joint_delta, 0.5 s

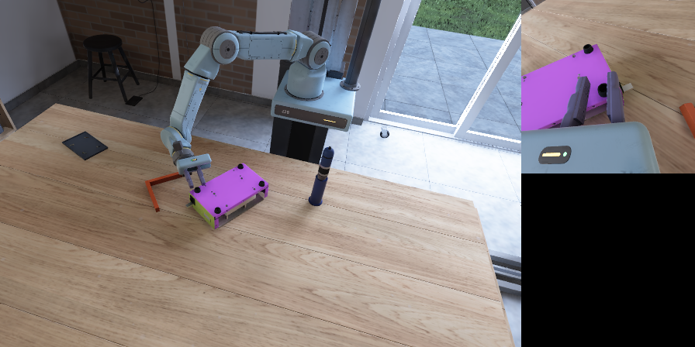R joints 42 73 8 78 68 79 7, 677 -233 97, 75 62 -22, 64 -77 1, 25. Torso joints 563. Base. Camera 1322 102 825, -71 -14 -69, -26 96 7

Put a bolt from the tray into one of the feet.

R500485500509499500506500
